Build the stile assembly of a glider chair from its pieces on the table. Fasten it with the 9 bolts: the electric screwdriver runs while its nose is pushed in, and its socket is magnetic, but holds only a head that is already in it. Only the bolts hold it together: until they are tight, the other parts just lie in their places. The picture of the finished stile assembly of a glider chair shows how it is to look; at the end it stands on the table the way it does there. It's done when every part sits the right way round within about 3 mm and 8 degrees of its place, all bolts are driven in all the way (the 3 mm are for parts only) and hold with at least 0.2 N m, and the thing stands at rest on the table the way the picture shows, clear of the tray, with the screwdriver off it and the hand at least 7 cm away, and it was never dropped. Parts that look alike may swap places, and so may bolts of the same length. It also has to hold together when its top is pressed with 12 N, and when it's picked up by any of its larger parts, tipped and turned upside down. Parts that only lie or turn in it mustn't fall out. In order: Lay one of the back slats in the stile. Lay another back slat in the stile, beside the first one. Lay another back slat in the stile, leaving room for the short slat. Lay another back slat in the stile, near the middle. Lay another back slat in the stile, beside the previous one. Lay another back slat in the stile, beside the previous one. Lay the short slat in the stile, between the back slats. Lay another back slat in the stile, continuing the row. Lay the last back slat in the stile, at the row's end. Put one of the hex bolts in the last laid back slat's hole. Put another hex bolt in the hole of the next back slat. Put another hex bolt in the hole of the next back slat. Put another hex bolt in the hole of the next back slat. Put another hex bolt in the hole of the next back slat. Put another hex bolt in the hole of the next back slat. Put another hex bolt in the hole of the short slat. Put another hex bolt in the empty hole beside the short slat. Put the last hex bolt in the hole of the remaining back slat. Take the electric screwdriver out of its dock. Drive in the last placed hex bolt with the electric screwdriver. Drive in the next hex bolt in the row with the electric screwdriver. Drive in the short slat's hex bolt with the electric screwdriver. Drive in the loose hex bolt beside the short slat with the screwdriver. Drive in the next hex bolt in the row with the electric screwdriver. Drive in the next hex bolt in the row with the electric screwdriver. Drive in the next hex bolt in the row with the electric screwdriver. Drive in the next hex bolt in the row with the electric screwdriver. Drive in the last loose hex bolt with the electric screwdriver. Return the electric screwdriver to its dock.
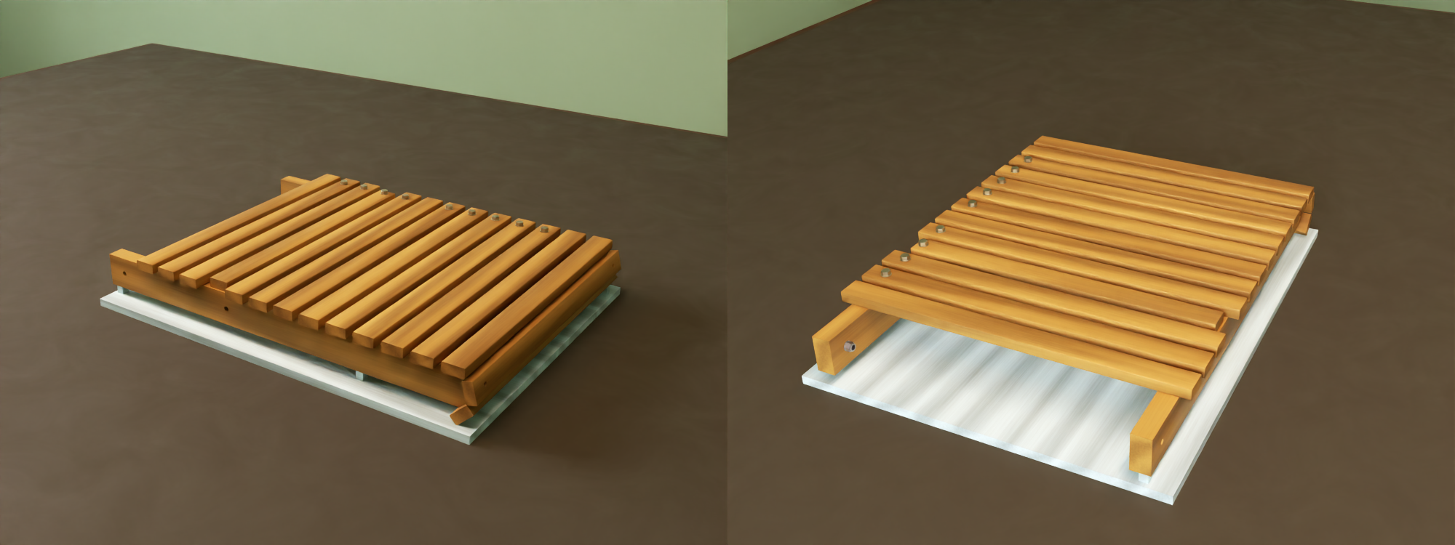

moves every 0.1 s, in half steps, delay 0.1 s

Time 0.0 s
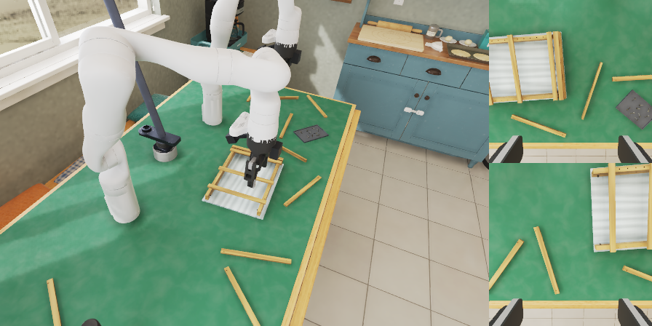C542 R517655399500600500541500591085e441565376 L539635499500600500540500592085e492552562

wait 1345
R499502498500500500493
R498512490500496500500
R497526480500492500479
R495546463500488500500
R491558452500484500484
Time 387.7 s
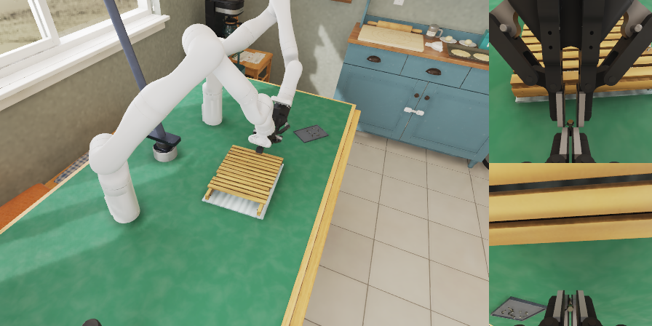C542 R537707507523582552409500540011e477581439 L541709513472572436408500540002e544601621

R500500500500500500504
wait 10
R500500500500500500507
hold
hold
hold
hold
hold
hold
hold
hold
L500500500500500500503
hold
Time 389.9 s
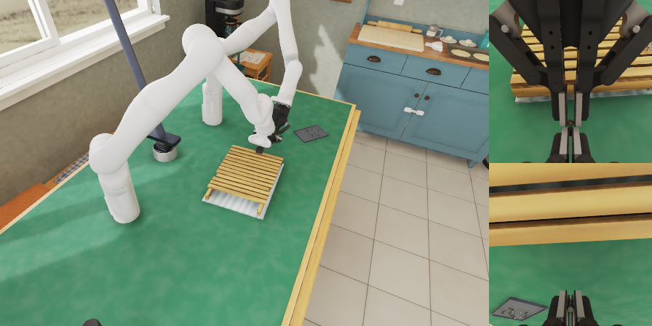C542 R537708507523582552409500541006e477581439 L541709513472572436408500540002e544601621

hold
hold
hold
L500494506
L504486516
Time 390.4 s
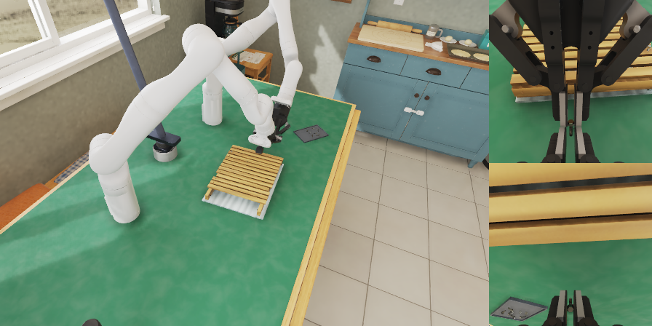C542 R537708507523582552409500541006e477581439 L541709513472572436408500540008e544601621

R497488492 L508480521
R492474484 L509480518
R473468474492500503500 L511486513505492507500
R448474468482498509500 L519496512511478517500
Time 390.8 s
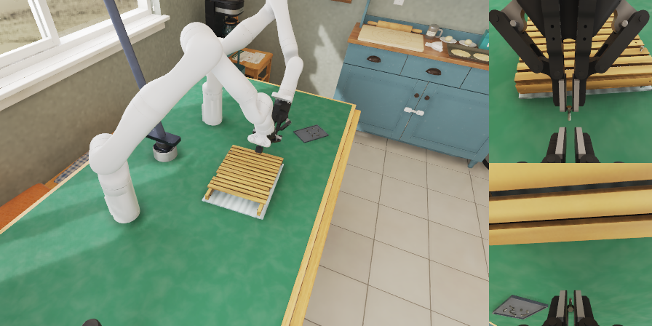C542 R536705506523582552409500541006e475579437 L542706517472572436408500540008e540598624

R427482469472496510500 L528502511519462527500
R419488466466496512500 L535504515524450536500
R412492464464496513500 L540502517528442541500
R409492461464496513500 L540502517528440541500
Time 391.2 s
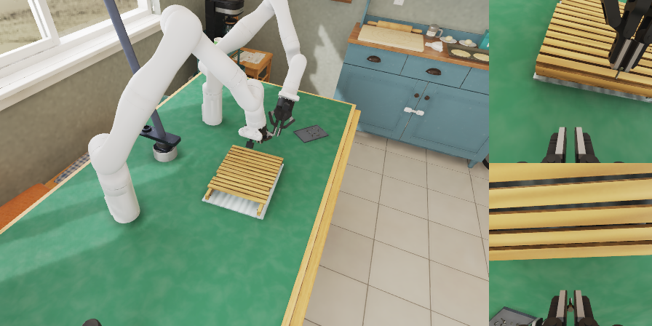C542 R523701499517591538408501539006e461571448 L547706520475575439403479515008e539592618

R409490461462496514500 L542504517526440537500
R409492461462496514500 L540506517525442538500
R417498464464496513500 L538504518524442536500e499466439
R430512470471496513500 L538504516522442532500e498464430
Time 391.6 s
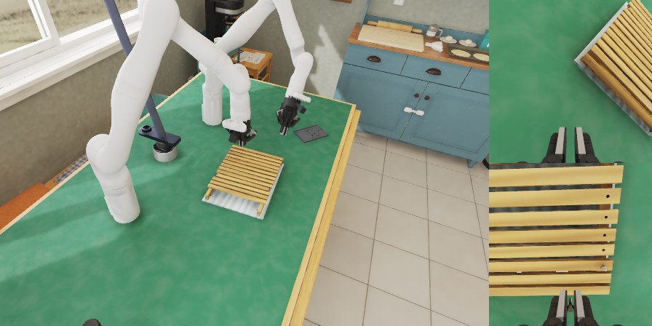C542 R504699491507599515407501536006e445566458 L556706524478579443417454468008e538584607

R448524479478496510500 L535504515522444530500e496464420
R471530489 L537504514519446529500
R489528500 L535502513519448527500e500482441
R499516503 L533504515519448527500
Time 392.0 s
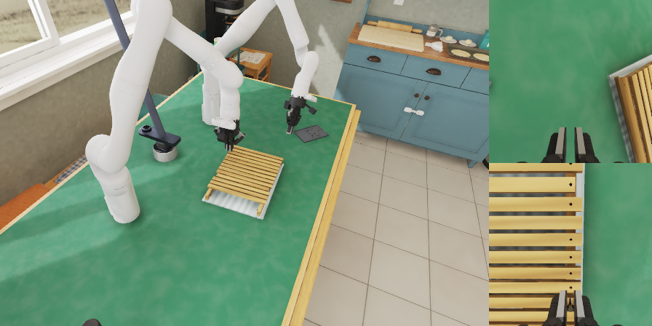C542 R493703486501600500406500534006e441568465 L563707527482583447451446432008e538577593

L530502512518448525500
R500500500500500500500 L531504514515448524500
L528504511515448524500
L530504512515448524500
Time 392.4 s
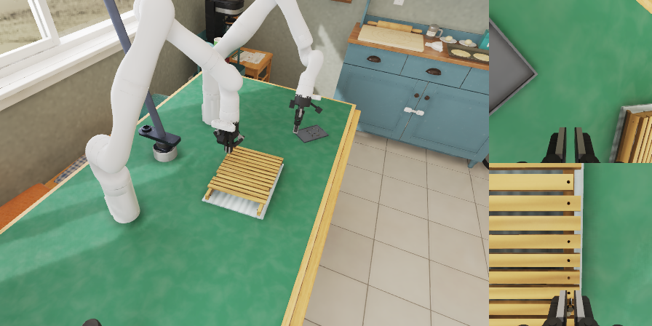C542 R493705486500600500406500534006e442569466 L570708530485586451492449414008e538575584

L530502512515450522500
L529504515514450520500
L530504512514450520500
L530502512512448521500
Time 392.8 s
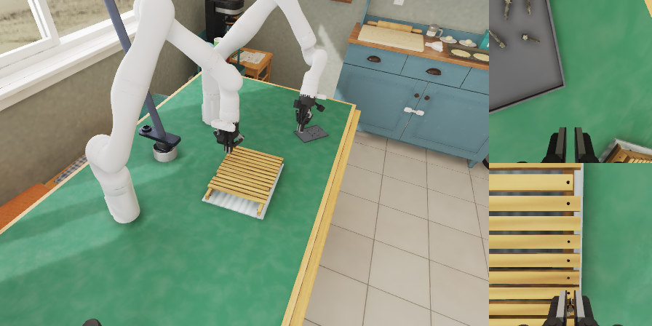C542 R493705486500600500406500534006e442569466 L576708533488588455532460414008e539575576

L530502512512448521500
L529504515511448519500e504504454
L530504512511448517500
L531504514511448517500
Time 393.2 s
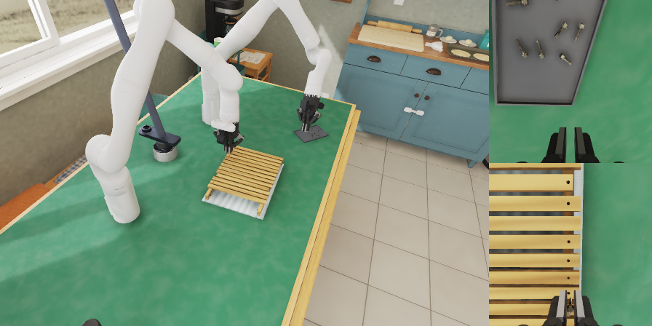C542 R493705486500600500406500534006e442569466 L582709535491591458568475431008e540575568

L530504512511448517500
L531506514511448517500
L531508514511446517500
L528514513509444518500e514518450
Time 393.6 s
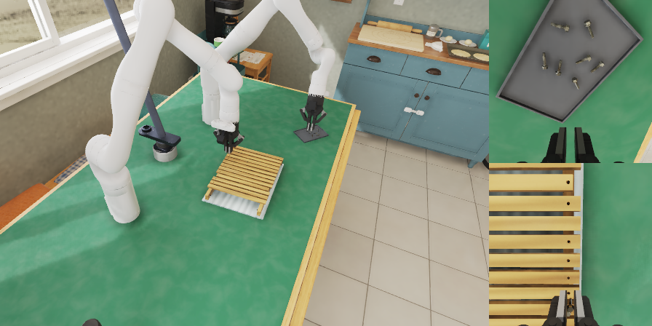C542 R493705486500600500406500534006e442569466 L589709538495593463591489461008e542577561

L524518508507456512500e515522448
L515526507505474507500
L508524504503488503500
hold
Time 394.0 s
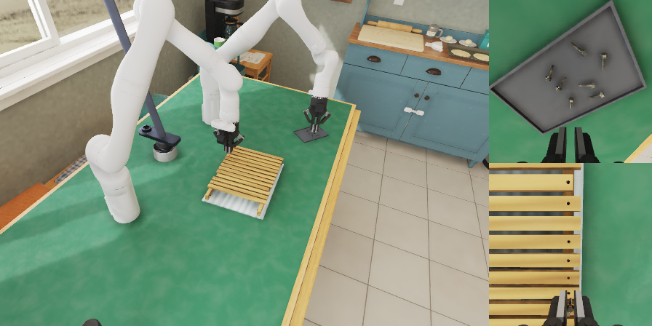C542 R493705486500600500406500534006e442569466 L594713540497594466600500491008e545581553

L501500497499500498500
hold
hold
hold
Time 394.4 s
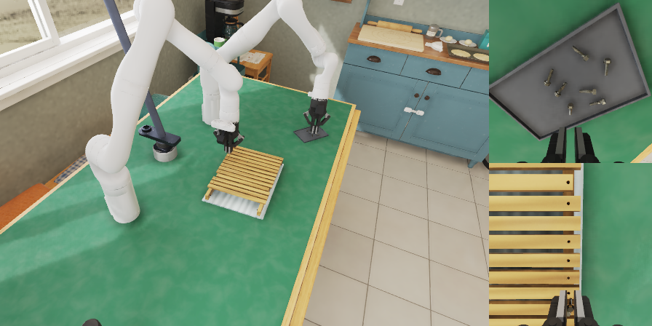C542 R493705486500600500406500534006e442569466 L594715540497594466600500493008e545582553

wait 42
L500502500
R502506499 L500514500
R504512501 L500526500
R504516499 L498528501
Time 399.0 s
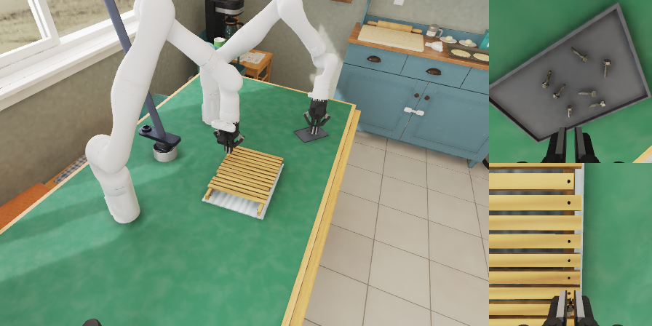C542 R493706486500600500406500534006e442569466 L594717540497594466600500492008e546582553

R503512501 L500520500
R500508500500502500500 L500514500500498500500
R500506500 L498512501
R501504502 L500506500
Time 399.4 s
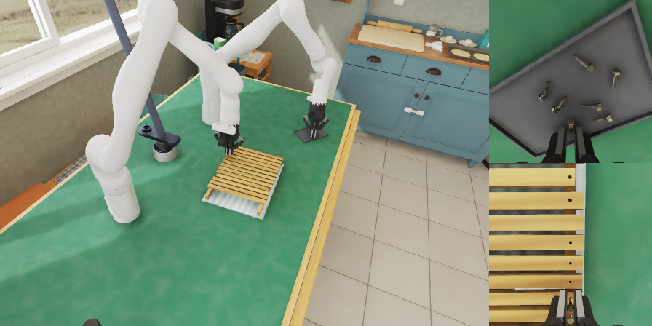C542 R493708486500600500406500534006e443571467 L594721540497594466600500493008e548585553

R501504502
R501504502
R500506500
hold
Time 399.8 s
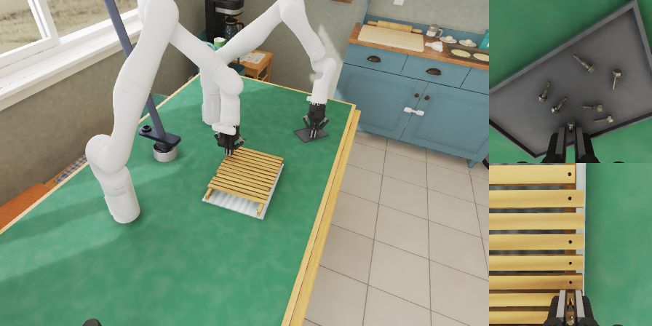C542 R493709487500600500406500534006e444571468 L594721540498594466600500493008e548585553

hold
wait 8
L500504500500500500497
R501504502
R501506504
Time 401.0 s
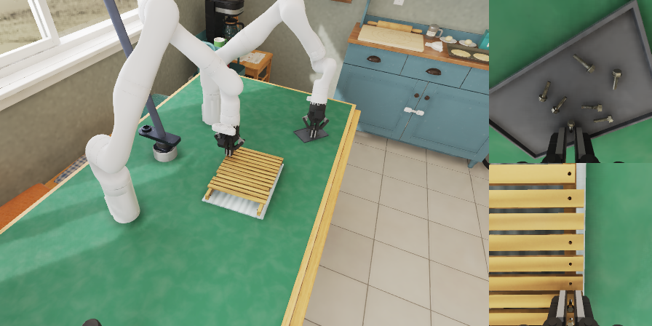C542 R493709487500600500406500534006e444571468 L594721540498594466600500493008e548585553

R501508502
R501506502500500500514 L499498503
R500504500500500500505
R500502500 L500504500
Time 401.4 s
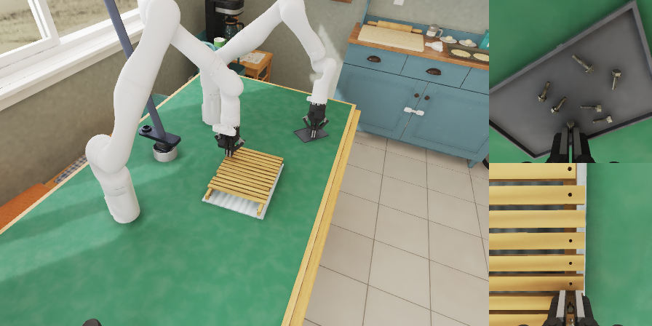C542 R494710487500600500406500534006e445572469 L594721540497594466600500493002e548585553

R499502498
hold
hold
hold
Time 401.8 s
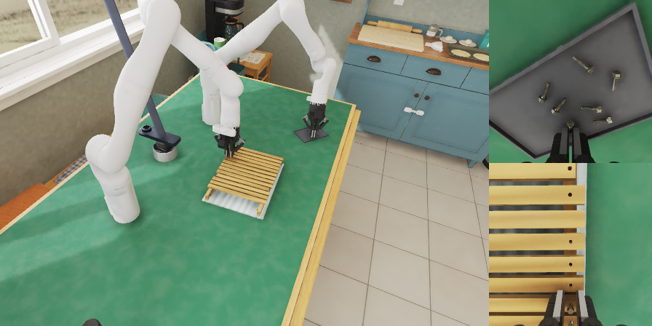C542 R494711487500600500406500534011e445572469 L594721540498594466600500493002e549585553

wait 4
Le503500514
hold
hold
hold
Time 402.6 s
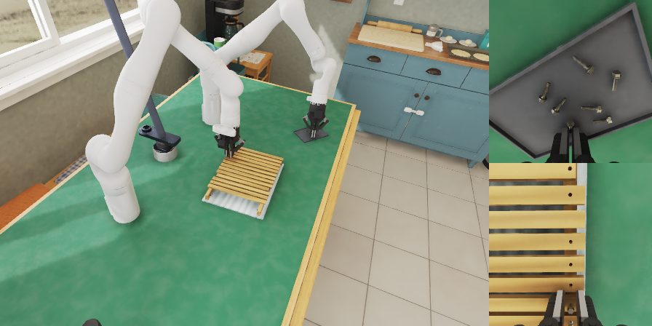C542 R494711487500600500406500534011e445572469 L594721540498594466600500493002e549585555

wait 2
R500494500 L499496498
R500482500 L499480498
R500470500 L499464498
R500470500 L502458499
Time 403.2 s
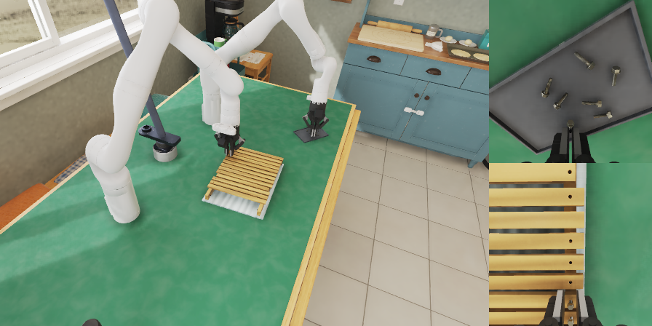C542 R494709487500600500406500534011e444571468 L594719540497594466600500493002e548584555

R507476502502500499500 L497466497499506498500
R522484509509500497500 L489482493500522494500
R546490515518502491500 L479492489498538490500e490486519
R570492521526504489500 L469498486497550486500e489484546
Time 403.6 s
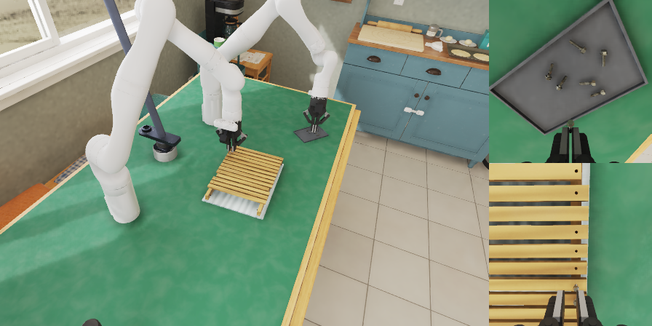C542 R497704488502600505406501534011e443569465 L592712539497594466598497483002e544579555

R585488529534504488500 L465496485495558481500e486480567
R595484531538504486500 L464494483494562479500e485482559
R595486531539504486500 L466492483495562481500
R590486531539504486500 L466494483495560481500
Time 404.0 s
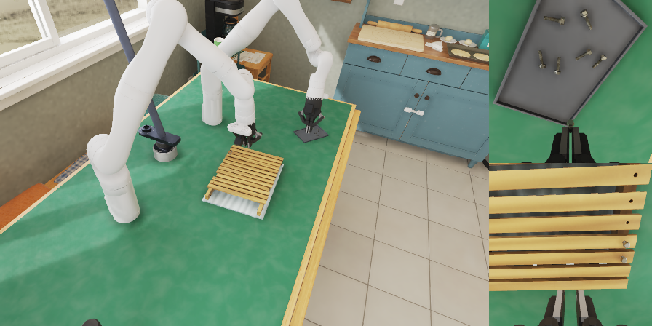C542 R514701494512596527407501537011e452569455 L585712536495593465581483444002e541576566

R588488530538506486500 L464494483495558481500
R582494532534504488500 L464496483494560479500
R569508532528504490500 L466494483494562479500
R544518527519502493500e552532466 L463494481492564479500
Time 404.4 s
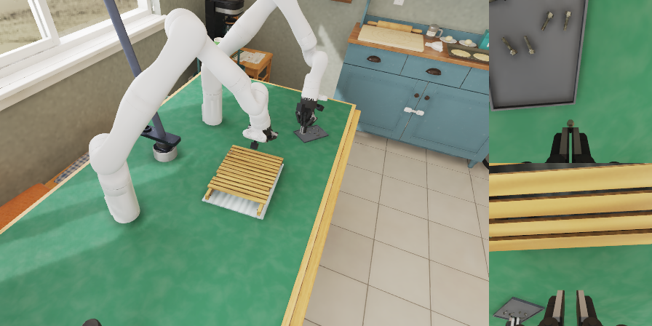C542 R532700501521585548408500540011e466572441 L578711532493593464546471416002e538573570

R520522520 L463494481492564479500
R504516511 L461498480492564477500
L463496480492564477500
L462496482492566477500
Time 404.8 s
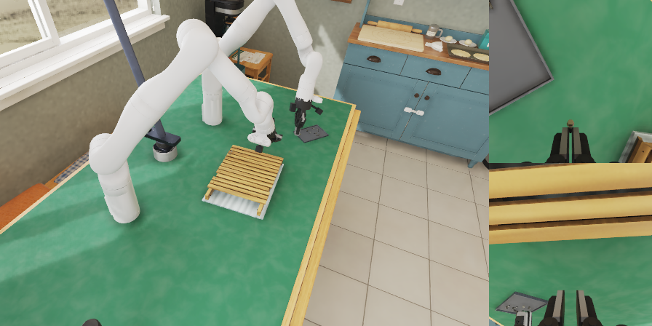C542 R536703504523582553409500540011e474578438 L571710529491593463504464407002e536572575

L462496482491566476500
R500500500 L462496482489568476500
L461494480489568476500
L458496479489568474500
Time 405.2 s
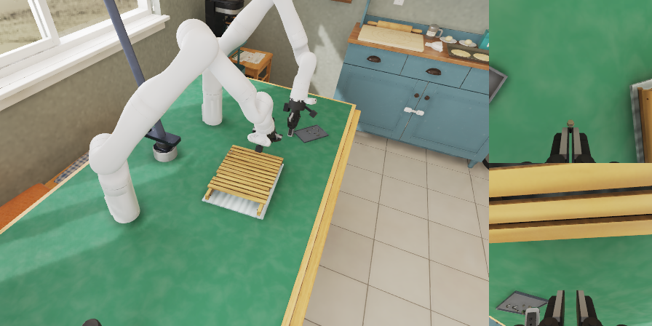C542 R536703504523582553409500541011e474578437 L562709524488592462448462424002e534571581

L458496479489570474500
L459496481489572474500e502510535
L458496479486574473500
L456496478485574471500
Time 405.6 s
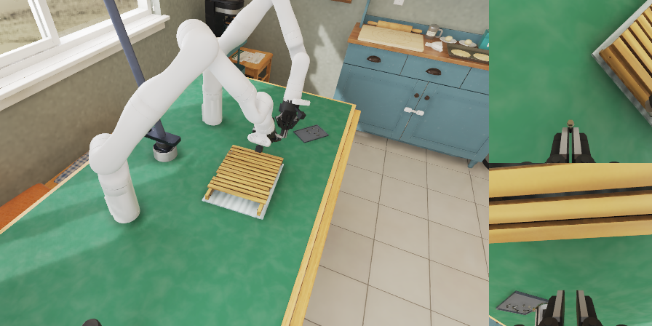C542 R536703504523582553409500541011e474578437 L554708520486591461411471464002e534572587

L455494476485576471500
L453496477485576471500
L456500478483572472500
L469506484488552479500
